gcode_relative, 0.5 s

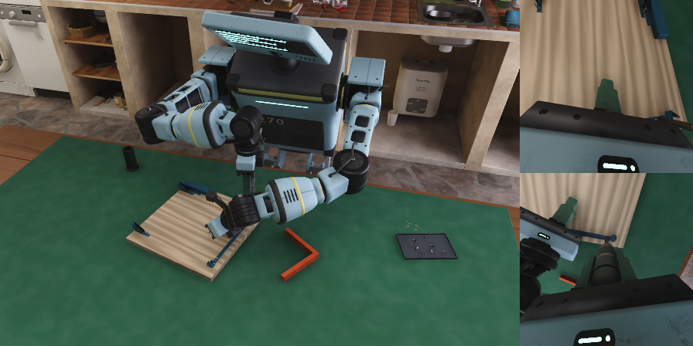R 447 -31 150, 0 0 -100, -98 -18 0, 35. L 525 -116 29, -33 -58 -74, -87 50 0, 0. Base. Camera 1317 261 889, -76 -23 -60, -27 96 -1

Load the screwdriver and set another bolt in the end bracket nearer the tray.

T1 G91 G1 X-0.1 Y0.7 Z22.8 A0.0 B0.0 C0.0 S25.2
